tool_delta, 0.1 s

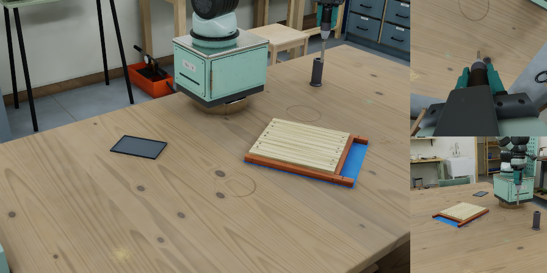R 413 501 1636, 0 100 0, -91 0 42, 36. Camera 778, 0 50 87, 100 0 0

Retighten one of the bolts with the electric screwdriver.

R553490503500500500490
